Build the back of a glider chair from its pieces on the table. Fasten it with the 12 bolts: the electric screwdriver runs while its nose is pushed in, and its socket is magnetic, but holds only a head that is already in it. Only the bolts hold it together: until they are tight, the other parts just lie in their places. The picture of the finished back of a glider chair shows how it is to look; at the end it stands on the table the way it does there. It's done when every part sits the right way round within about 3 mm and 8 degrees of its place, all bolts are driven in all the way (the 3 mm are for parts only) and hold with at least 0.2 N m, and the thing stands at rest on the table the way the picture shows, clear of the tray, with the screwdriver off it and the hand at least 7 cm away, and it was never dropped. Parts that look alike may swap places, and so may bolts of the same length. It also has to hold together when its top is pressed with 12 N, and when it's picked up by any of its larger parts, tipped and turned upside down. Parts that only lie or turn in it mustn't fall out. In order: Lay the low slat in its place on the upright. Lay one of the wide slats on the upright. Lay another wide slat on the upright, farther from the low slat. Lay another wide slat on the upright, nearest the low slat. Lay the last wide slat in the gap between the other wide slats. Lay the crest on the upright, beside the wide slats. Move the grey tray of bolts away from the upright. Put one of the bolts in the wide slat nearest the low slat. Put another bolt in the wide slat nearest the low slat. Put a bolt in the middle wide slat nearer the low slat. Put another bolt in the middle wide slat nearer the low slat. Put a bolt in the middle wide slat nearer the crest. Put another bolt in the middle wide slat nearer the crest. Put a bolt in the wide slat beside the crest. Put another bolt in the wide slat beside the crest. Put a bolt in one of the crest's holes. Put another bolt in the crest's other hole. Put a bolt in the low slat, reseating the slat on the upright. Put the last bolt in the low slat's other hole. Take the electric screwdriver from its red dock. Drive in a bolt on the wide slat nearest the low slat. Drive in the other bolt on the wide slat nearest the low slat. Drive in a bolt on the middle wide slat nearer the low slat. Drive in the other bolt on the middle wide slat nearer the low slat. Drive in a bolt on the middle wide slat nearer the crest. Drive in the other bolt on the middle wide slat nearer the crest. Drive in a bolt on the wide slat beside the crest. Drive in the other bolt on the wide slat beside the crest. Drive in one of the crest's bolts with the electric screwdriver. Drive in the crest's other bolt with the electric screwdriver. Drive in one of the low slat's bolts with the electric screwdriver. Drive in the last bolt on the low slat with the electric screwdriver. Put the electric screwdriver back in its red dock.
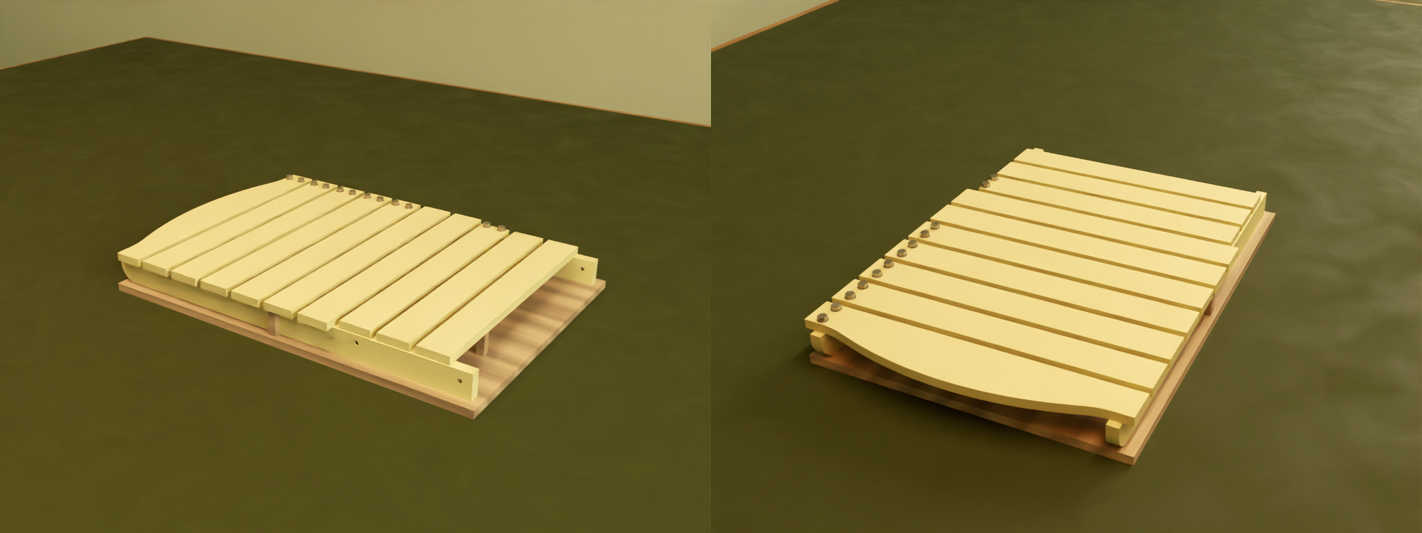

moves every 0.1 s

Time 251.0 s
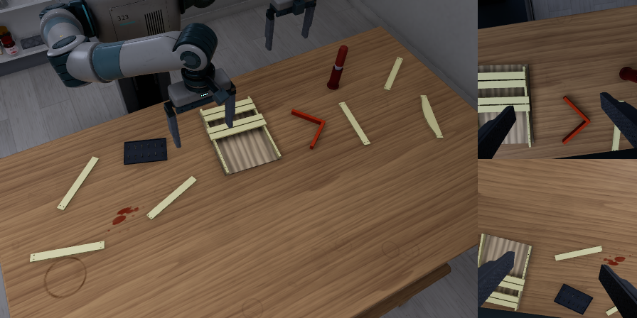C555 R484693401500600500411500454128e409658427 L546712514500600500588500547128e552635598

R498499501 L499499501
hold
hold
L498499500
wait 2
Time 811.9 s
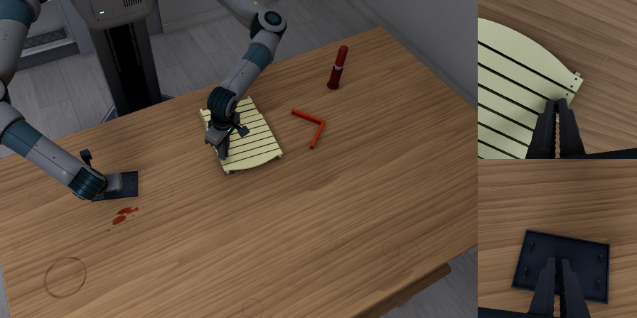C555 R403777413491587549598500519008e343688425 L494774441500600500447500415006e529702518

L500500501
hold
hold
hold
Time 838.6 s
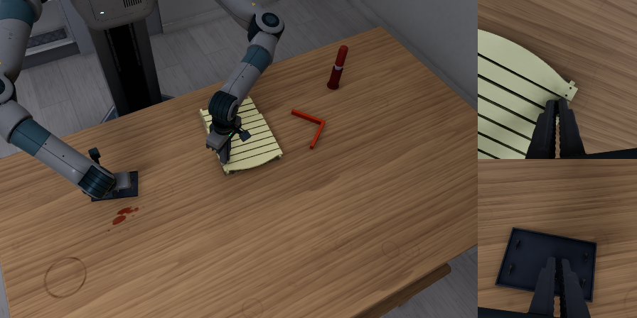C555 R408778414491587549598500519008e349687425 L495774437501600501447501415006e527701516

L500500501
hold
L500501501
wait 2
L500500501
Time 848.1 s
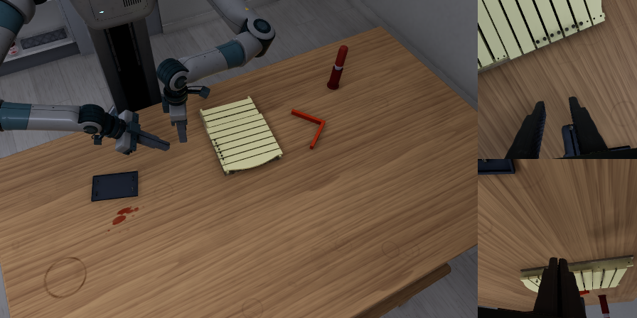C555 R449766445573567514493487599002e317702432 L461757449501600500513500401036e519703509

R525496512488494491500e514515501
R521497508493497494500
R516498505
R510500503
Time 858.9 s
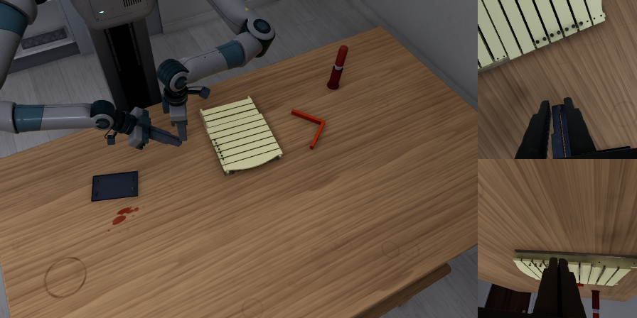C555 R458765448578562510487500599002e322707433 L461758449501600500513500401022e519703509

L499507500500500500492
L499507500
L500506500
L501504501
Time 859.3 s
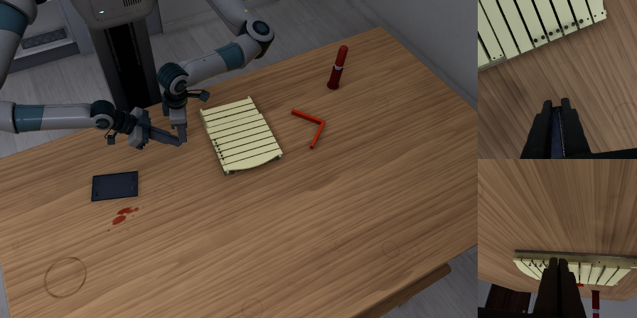C555 R458765448578562510487500599002e322707433 L461760448501600500513500401014e519705509

L501502501
hold
hold
L500499501500500500495
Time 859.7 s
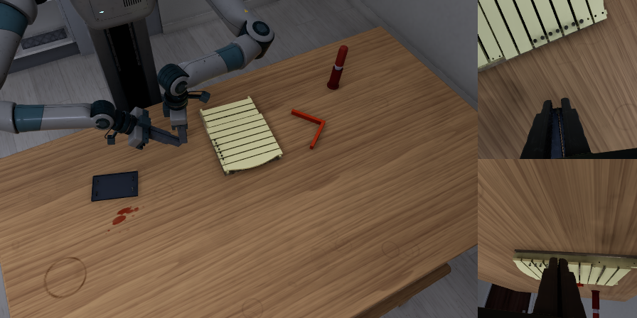C555 R458765448578562510487500599002e322707433 L461761448501600500513500401014e519705510

hold
L500499501500500500497
hold
hold
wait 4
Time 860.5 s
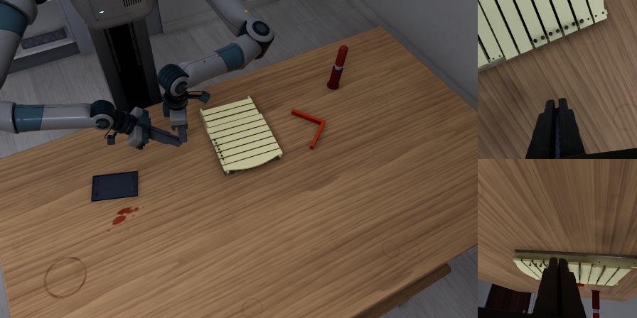C555 R458765448578562510487500599002e322707433 L461761448501600501513501401006e519705509

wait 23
R501499502500500500514
R501499502500500500507
R500499501
R499499501
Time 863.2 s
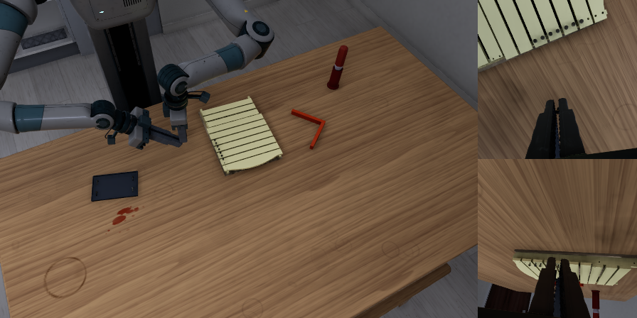C555 R458765449578562510487500599008e323707433 L461761448501600501513501401006e519705509

R497499500
R494499500
R491499500 L502497501
R488499498503503501500 L506496501500501500500
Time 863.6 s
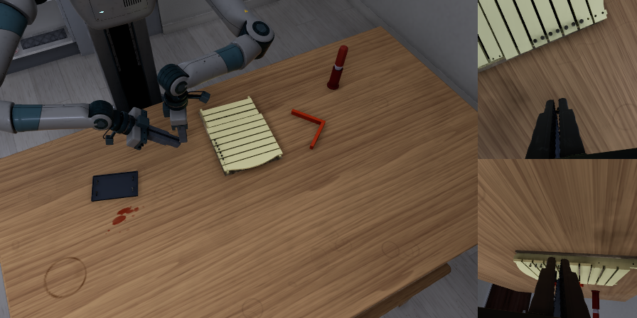C555 R456765448578562510487500599008e321707433 L461761448501600501513501401006e519705509

R486500497507506502497e490495501 L511495500500503500500
R485500495512510504500 L520497498500507500500
R485501492517515505500 L528498495499511500500
R487502489522520506500 L539500491499517500500
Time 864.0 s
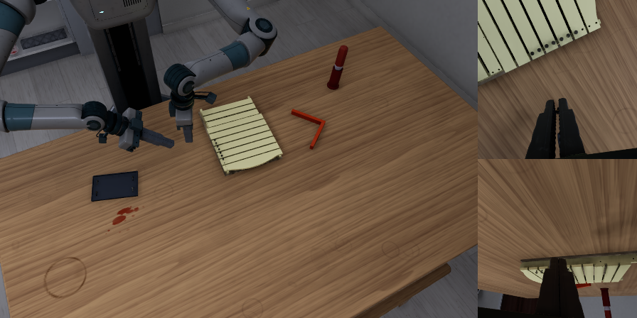C555 R451766446577563510498487599000e316706434 L467760447501600501506501400006e522703512

R488503487527525508500 L548502488500522500500
R488503486529528509500 L554506485500527500500
R488502485530529509500e496502502 L557510484500529500500
R487503484530530508500 L554513484499528500500
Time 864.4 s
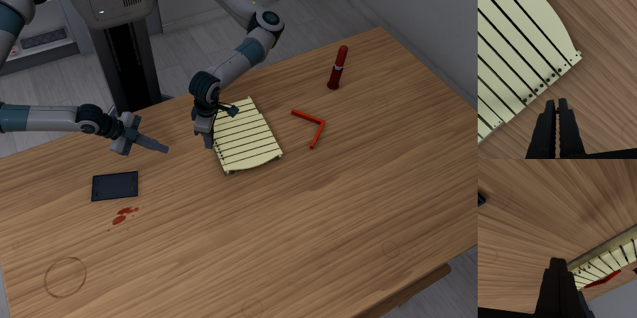C555 R446767441573568508532455583000e313708435 L485762442500600501475501403006e527700516

R487502484530531508500 L548513486499525500500
R487503485530532508500 L538513489499520500500
R487501484529532508500e498500500 L529513493499515499500
R487502483528533508500 L518512496499509499500
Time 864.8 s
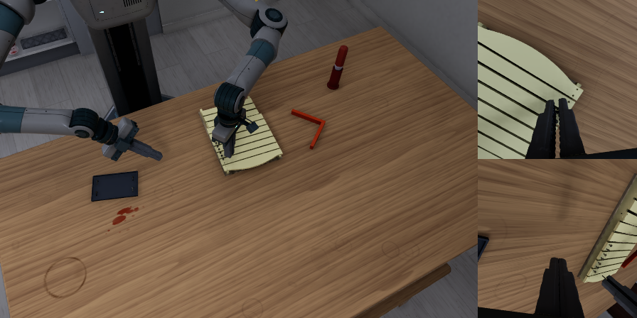C555 R442768434569572507563435543000e311708436 L500767438500600501451501413006e529699518

R487502483528533508500 L509511499
R487502484527533508500 L504508500
R487502484527534508500 L501505501
R487502484526534508500 L500502501
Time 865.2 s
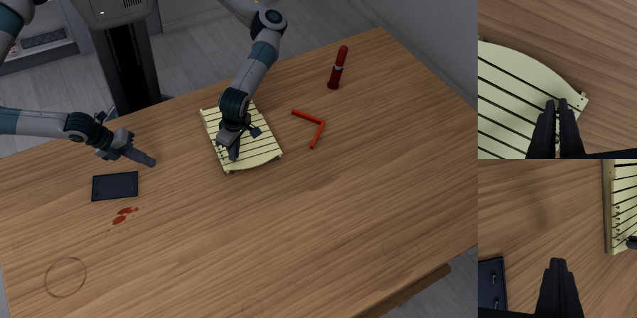C555 R437769428564577505577437490000e310709437 L503771437501600500447501415006e529701518

R488502484526535508500e501498499
R488502484526535507500 L500500501500501500500
R488501484525536507500
R487501483524536507500
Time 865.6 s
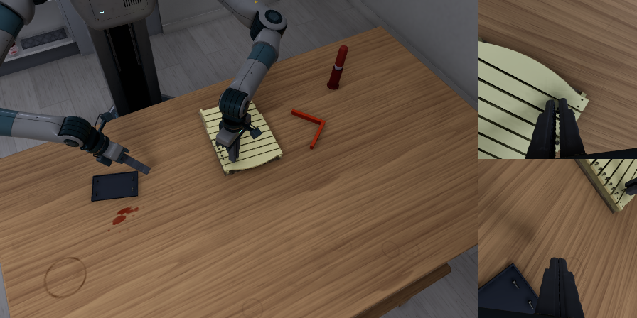C555 R432770422559581504566455440000e310708437 L503771437501600500447501415006e529701518

R487502484523537507500
R487502484522536506500
R488503485521535506500
R489505487519531506500e504499498
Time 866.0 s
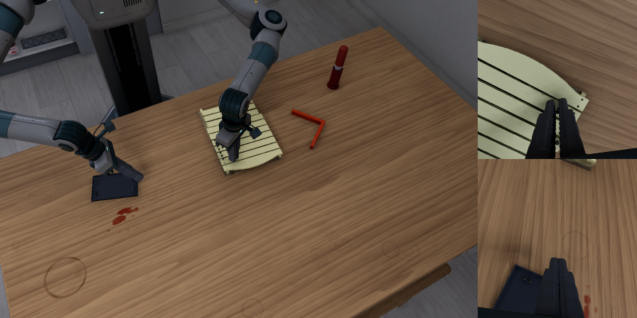C555 R428771416554584502533481408000e309709437 L502771437501600500447501415006e529701518

R491508489516527505500
R493509492512520504500
R495510495508514502500
R497509498504508501500
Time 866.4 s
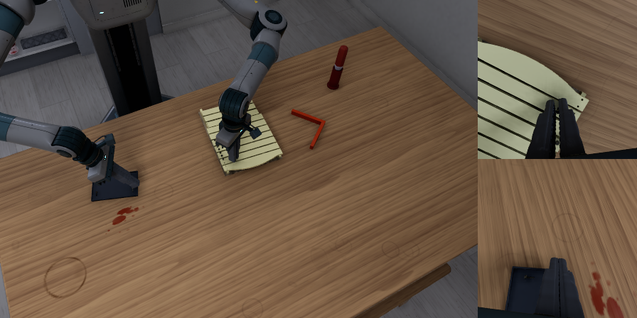C555 R425775412550587502507499400000e310709437 L503771437501600500447501415006e529701518

R499507500
R500504501
R500502501
hold
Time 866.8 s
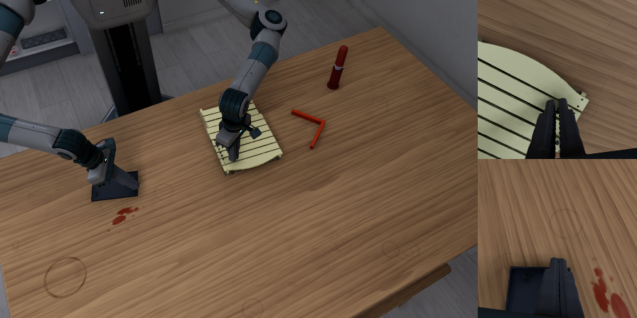C555 R425777412550587502504500400000e310710437 L503771437501600500447501415006e529701518

hold
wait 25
L498499501
L493500498
L487501495
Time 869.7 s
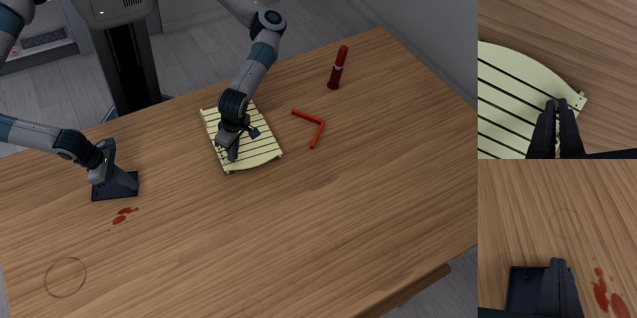C555 R425777412550587502504500400000e310710437 L501771436501600500447501415006e529701518

L485502493
L486502493
L490502496
L495502498
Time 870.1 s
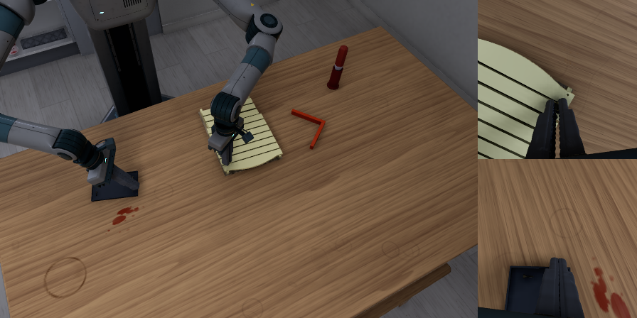C555 R425777412550587502504500400000e310710437 L497772434501600500447501415006e526701514

hold
L499501501
hold
hold
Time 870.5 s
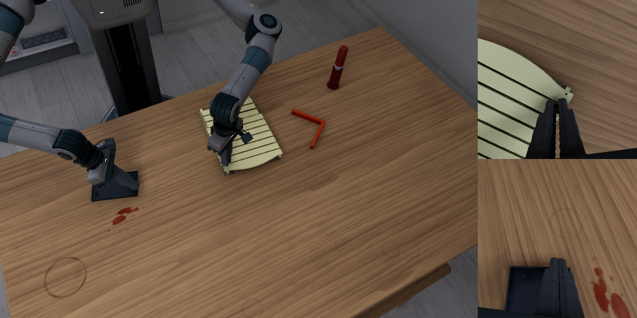C555 R425777412550587502504500400000e310710437 L496773434501600500447501415006e525702514

hold
R500498501
L501499502
L500500502
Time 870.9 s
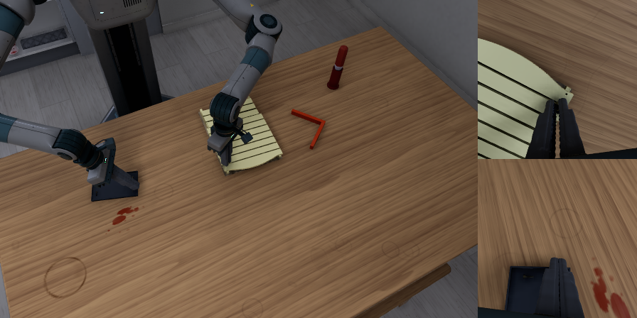C555 R425777412550587502504500400000e310710437 L496773434501600500447501415006e525702514

hold
L499501501
hold
L500501500
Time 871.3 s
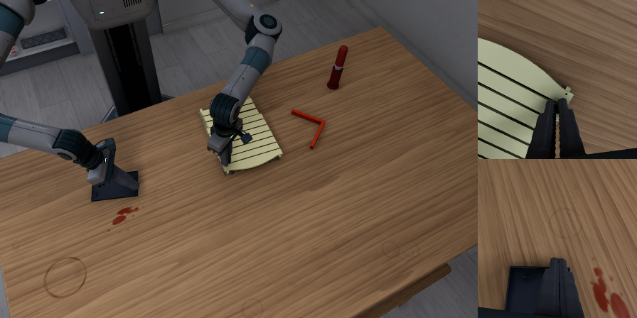C555 R425777412550587502504500400000e310710437 L496773434501600500447501415006e525702514

hold
hold
L500500501
L500501501
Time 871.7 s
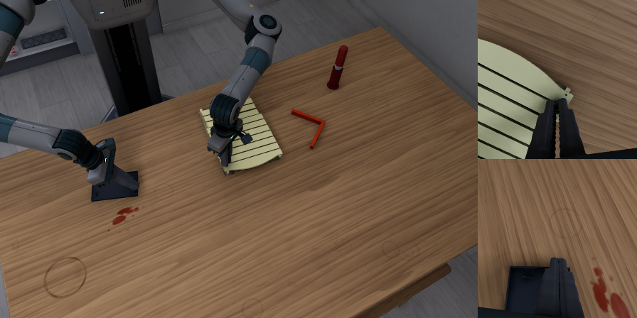C555 R425777412550587502504500400000e310710437 L496774434501600500447501415006e525702514

L500502502
L500502502
hold
L500501501
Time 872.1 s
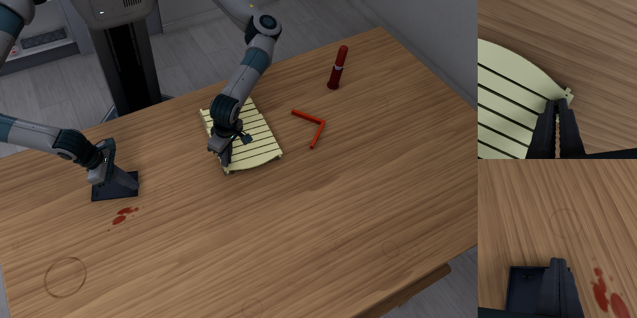C555 R425777412550587502504500400000e310710437 L496774434501600500447501415006e525703514

hold
hold
hold
hold
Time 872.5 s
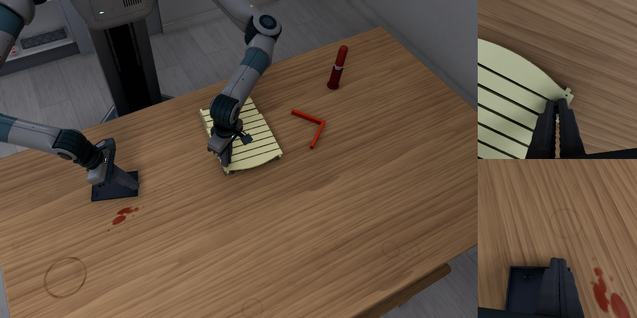C555 R425777412550587502504500400000e310710437 L496774434501600500447501415006e525703514

hold
hold
hold
hold
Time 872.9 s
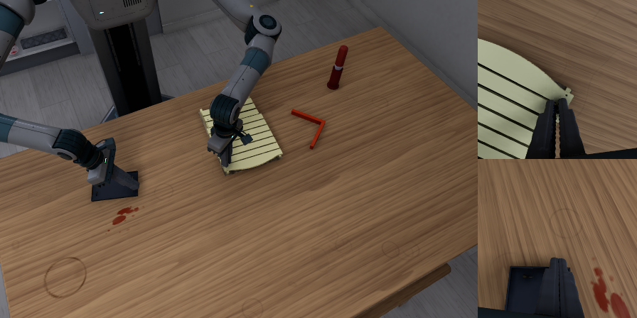C555 R425777412550587502504500400000e310710437 L496774434501600500447501415006e525703514

hold
hold
hold
hold
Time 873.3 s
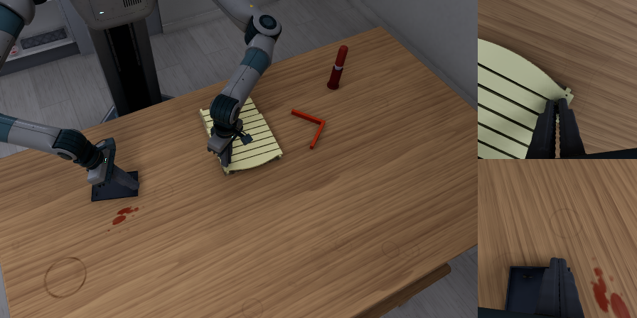C555 R425777412550587502504500400000e310710437 L496774434501600500447501415006e525703514

hold
hold
hold
hold
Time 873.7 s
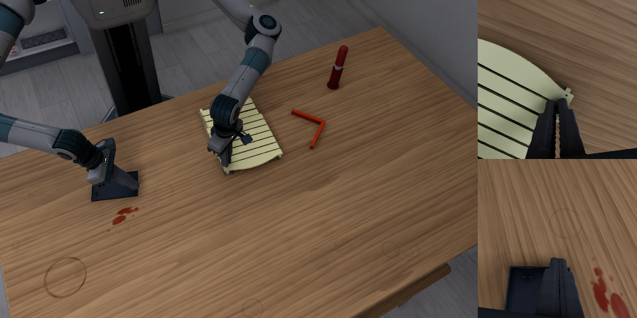C555 R425777412550587502504500400000e310710437 L496774434501600500447501415006e525703514

hold
hold
hold
hold
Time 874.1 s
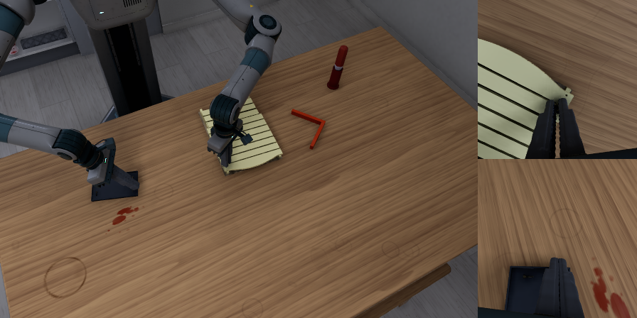C555 R425777412550587502504500400000e310710437 L496774434501600500447501415006e525703514

hold
hold
hold
hold
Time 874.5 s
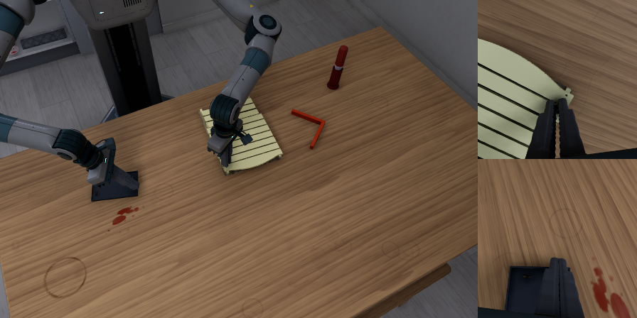C555 R425777412550587502504500400000e310710437 L496774434501600500447501415006e525703514

hold
hold
hold
hold
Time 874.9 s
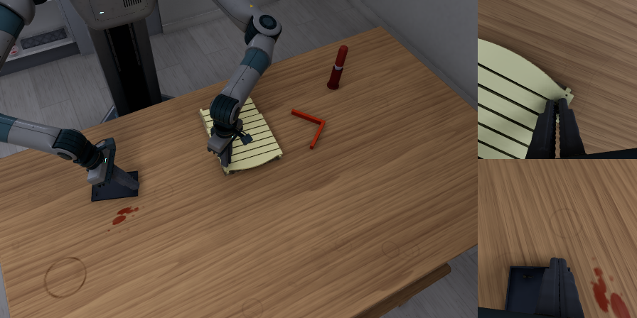C555 R425777412550587502504500400000e310710437 L496774434501600500447501415006e525703514

hold
hold
hold
hold
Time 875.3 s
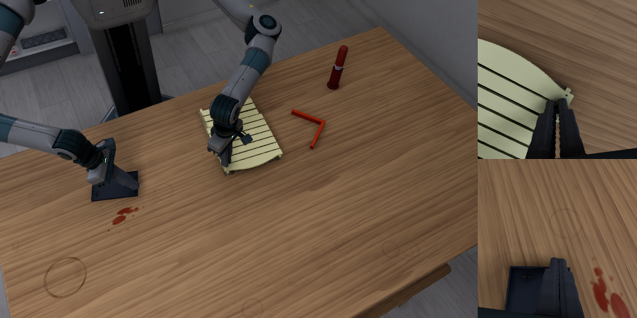C555 R425777412550587502504500400000e310710437 L496774434501600500447501415006e525703514

hold
hold
hold
hold
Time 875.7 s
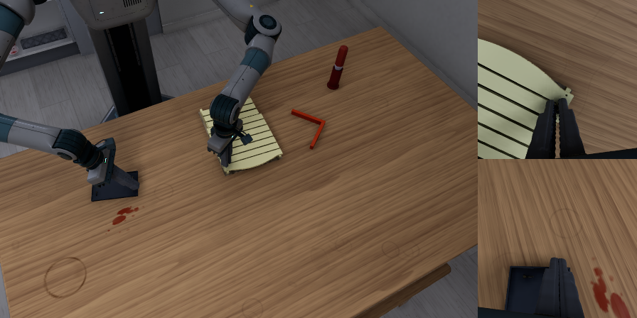C555 R425777412550587502504500400000e310710437 L496774434501600500447501415006e525703514

hold
hold
hold
hold
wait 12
